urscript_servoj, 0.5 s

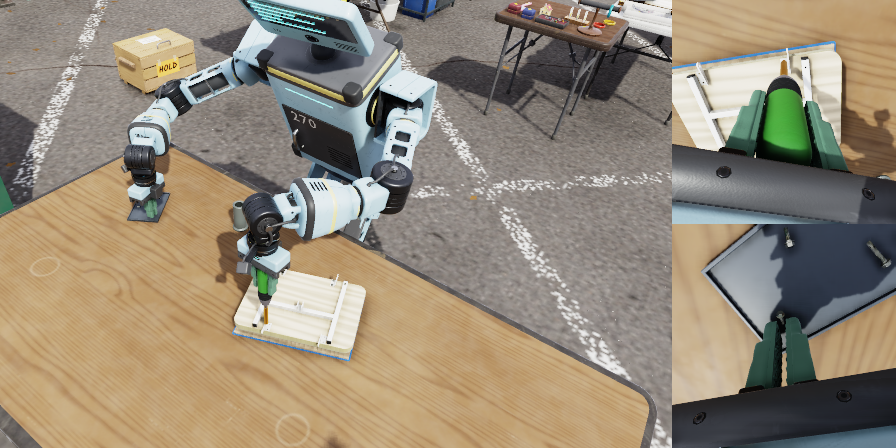R joints 71 50 -59 92 64 -87 -69, 504 -337 21, 0 0 -100, -97 -24 0, 6. L joints 112 29 -83 61 85 -94 33, 637 255 208, -1 0 -100, 2 -100 0, 33. Torso joints 430. Base. Camera 1232 803 1094, -64 -40 -65, -58 81 7
servoj([1.2445, 0.8739, -1.0262, 1.6040, 1.1174, -1.5202, -1.2056]) # right
rq_move(241) # right
servoj([1.9515, 0.5128, -1.4486, 1.0716, 1.4907, -1.6466, 0.5676]) # left
rq_move(179) # left
set_torso([0.430])
set_base([0.000, 0.000, 0.0000])

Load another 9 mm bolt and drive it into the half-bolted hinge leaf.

servoj([1.2376, 0.8666, -1.0306, 1.5874, 1.1094, -1.5048, -1.2190]) # right
rq_move(236) # right
servoj([1.9528, 0.5123, -1.4484, 1.0717, 1.4908, -1.6482, 0.5681]) # left
rq_move(202) # left
